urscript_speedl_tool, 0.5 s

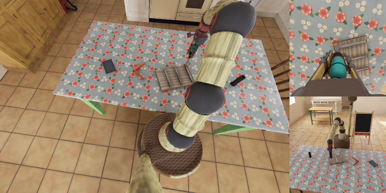R 374 689 680, -1 100 0, 4 0 -100, 34. Base. Camera 1623, 0 92 40, 100 0 0

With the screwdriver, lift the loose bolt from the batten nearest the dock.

speedl(in_tool([-0.002, 0.000, 0.008, 0.00, 0.00, 0.00]), a=5)
rq_move(255)
set_base([0.000, 0.000, 0.000])
